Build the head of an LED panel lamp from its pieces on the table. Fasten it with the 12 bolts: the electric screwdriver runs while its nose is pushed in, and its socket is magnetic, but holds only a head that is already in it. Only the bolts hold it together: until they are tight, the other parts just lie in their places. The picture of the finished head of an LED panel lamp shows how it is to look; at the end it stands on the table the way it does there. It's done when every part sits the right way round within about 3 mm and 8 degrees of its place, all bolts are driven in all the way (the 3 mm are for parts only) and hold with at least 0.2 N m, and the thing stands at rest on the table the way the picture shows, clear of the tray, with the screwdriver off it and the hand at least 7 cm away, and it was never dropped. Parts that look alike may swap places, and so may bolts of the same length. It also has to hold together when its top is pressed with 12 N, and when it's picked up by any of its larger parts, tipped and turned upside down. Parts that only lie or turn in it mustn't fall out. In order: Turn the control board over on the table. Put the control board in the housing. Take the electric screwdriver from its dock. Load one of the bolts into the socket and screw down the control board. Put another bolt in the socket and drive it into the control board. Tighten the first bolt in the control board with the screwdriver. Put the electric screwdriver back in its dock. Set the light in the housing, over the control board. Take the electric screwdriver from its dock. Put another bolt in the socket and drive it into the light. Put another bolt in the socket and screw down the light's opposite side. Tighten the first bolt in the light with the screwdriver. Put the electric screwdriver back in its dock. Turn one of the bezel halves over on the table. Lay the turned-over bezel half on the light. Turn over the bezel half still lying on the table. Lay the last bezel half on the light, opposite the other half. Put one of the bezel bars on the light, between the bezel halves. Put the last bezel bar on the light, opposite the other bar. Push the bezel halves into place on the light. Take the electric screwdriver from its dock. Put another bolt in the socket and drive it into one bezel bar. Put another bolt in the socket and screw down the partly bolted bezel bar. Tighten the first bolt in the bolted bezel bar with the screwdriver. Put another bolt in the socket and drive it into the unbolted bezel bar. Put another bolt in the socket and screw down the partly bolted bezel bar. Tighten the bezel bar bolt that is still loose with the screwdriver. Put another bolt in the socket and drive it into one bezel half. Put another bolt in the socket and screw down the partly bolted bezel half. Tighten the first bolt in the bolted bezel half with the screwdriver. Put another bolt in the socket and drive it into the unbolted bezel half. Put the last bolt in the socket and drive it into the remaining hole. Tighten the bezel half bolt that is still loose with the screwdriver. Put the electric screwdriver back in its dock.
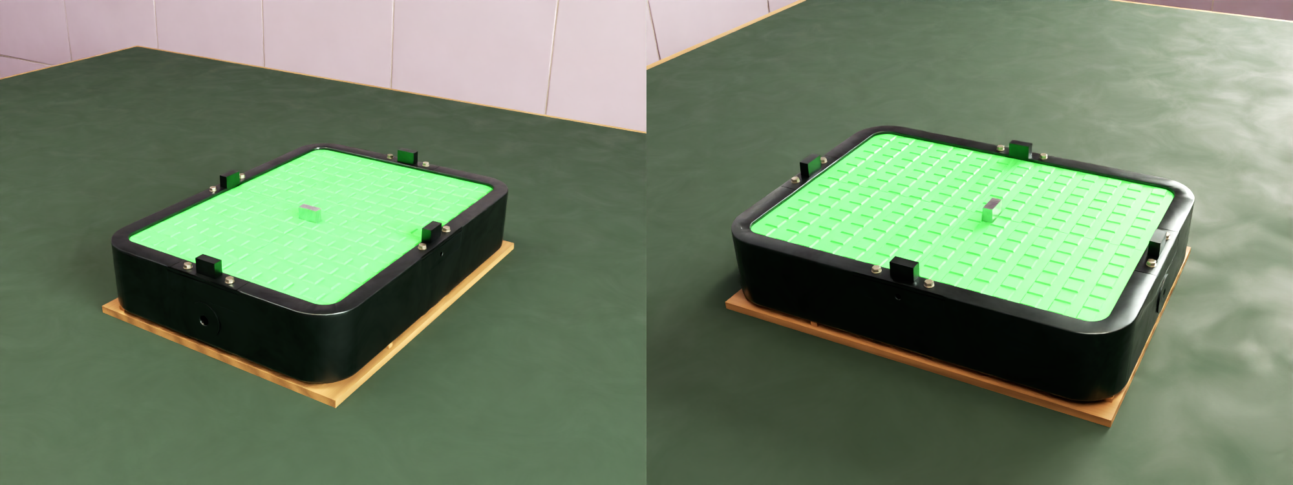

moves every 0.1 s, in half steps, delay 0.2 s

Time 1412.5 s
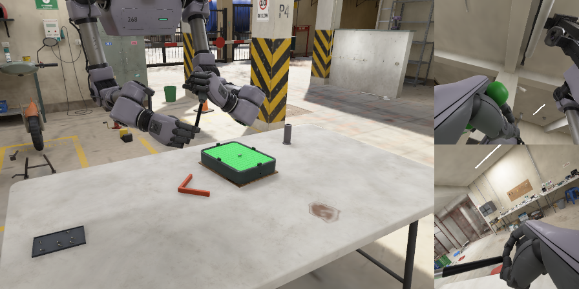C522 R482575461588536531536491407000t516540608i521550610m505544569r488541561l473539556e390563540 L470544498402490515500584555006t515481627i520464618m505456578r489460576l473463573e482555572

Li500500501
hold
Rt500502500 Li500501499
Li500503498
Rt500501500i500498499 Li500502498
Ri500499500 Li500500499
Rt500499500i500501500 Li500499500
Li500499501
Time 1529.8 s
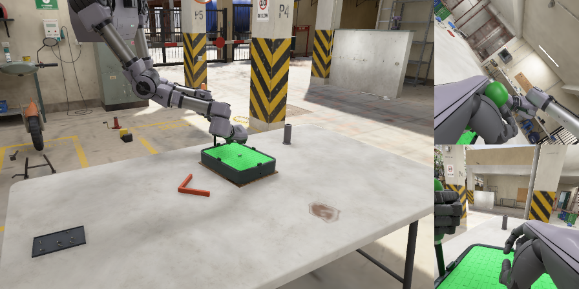C522 R512628585492580559584473547001t515535608i522558610m505544574r489540566l473538559e426558550 L486603595473498404404501527000t515477624i519471615m505457577r489461575l473464573e403569657

hold
hold
Li499517485
hold
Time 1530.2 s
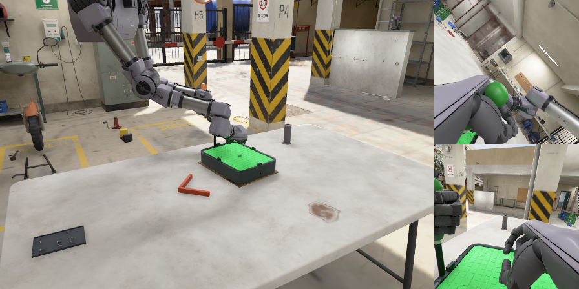C522 R512628585492580559584473547001t515535608i522558610m505544574r489540566l473538559e426558550 L486603595473498404404501527000t515477623i519471615m505457577r489461575l473464573e403569657

hold
Li499516486
hold
hold
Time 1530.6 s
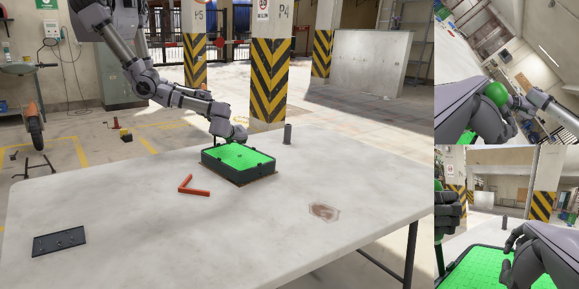C522 R512628585492580559584473547001t515535608i522558610m505544574r489540566l473538559e426558550 L486603595473498404404501527000t515477623i519471615m505457577r489461575l473464573e403569657

Li499517485
hold
hold
Li499516486
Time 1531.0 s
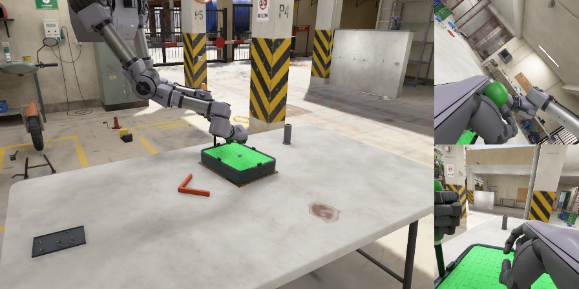C522 R512628585492580559584473547001t515535608i522558610m505544574r489540566l473538559e426558550 L486603595473498404404501527000t515477623i519471615m505457577r489461575l473464573e403569657

hold
hold
R500498500 L500500502i499517485
R500486500e500486500 L500490502e503486503
